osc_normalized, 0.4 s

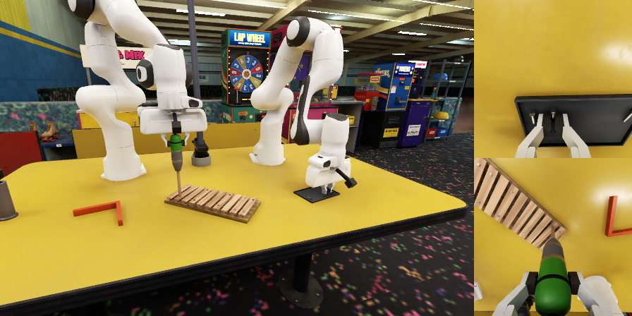R 398 -139 219, -1 0 -100, 1 -100 0, 36. L 482 403 16, 0 0 -100, 18 -98 0, 4. Camera 1155 -174 401, -91 29 -30, 30 95 1

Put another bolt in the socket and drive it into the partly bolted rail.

[-0.002, 0.002, -0.003, 0.000, 0.000, 0.000, 1.00, 0.000, 0.000, 0.000, 0.000, 0.000, 0.000, 0.83]
